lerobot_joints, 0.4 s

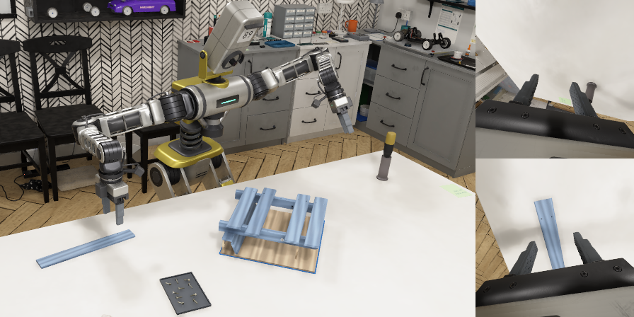R joints 116 113 -105 97 -98 101 -100, 235 -592 101, 0 1 -100, 100 -9 0, 67. L joints 135 58 -119 116 -94 73 104, 483 260 253, 54 5 -84, -63 69 -37, 58. Torso joints 313. Base. Camera 1391 -1341 944, -61 67 -42, 72 69 7
{"right_j1.pos": 116.4, "right_j2.pos": 112.6, "right_j3.pos": -104.9, "right_j4.pos": 97.5, "right_j5.pos": -97.9, "right_j6.pos": 101.0, "right_j7.pos": -99.5, "right_grip.pos": 61, "left_j1.pos": 134.7, "left_j2.pos": 58.3, "left_j3.pos": -118.8, "left_j4.pos": 116.2, "left_j5.pos": -94.3, "left_j6.pos": 72.6, "left_j7.pos": 103.8, "left_grip.pos": 53, "t1.pos": 312.9, "forward.pos": 0.0, "left.pos": 0.0, "turn_left.pos": 0.0}

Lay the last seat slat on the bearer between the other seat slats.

{"right_j1.pos": 114.3, "right_j2.pos": 114.5, "right_j3.pos": -107.2, "right_j4.pos": 92.3, "right_j5.pos": -99.4, "right_j6.pos": 95.6, "right_j7.pos": -103.8, "right_grip.pos": 63, "left_j1.pos": 134.7, "left_j2.pos": 58.3, "left_j3.pos": -118.8, "left_j4.pos": 116.2, "left_j5.pos": -94.3, "left_j6.pos": 72.6, "left_j7.pos": 103.8, "left_grip.pos": 53, "t1.pos": 313.0, "forward.pos": 0.0, "left.pos": 0.0, "turn_left.pos": 0.0}
